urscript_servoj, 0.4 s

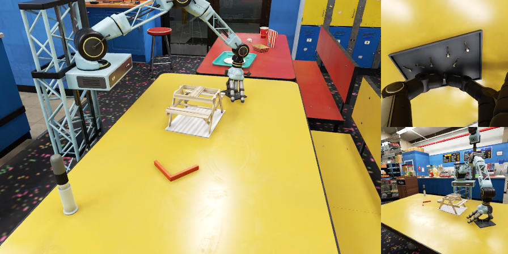R joints -36 63 -13 73 14 55 91, 733 371 7, -15 -9 -99, 34 -94 3, 4, tips 0 -15 157, 30 124 157, 0 12 160, -30 122 159. Torso joints 509. Base. Camera 729 -1325 729, -13 86 -49, 99 14 -1
servoj([-0.6309, 1.1063, -0.2188, 1.2758, 0.2368, 0.9543, 1.5862])
rq_move(249)
set_thumb([0.000, -0.015, 0.157])
set_index([0.030, 0.124, 0.157])
set_middle([0.000, 0.012, 0.160])
set_ring([-0.030, 0.122, 0.159])
set_torso([0.509])
set_base([0.000, 0.000, 0.0000])

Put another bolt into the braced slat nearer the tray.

servoj([-0.6316, 1.1046, -0.2191, 1.2760, 0.2363, 0.9554, 1.5862])
rq_move(255)
set_thumb([0.000, -0.010, 0.158])
set_middle([0.000, 0.008, 0.161])
set_ring([-0.030, 0.124, 0.157])
set_base([0.000, 0.000, -0.0002])
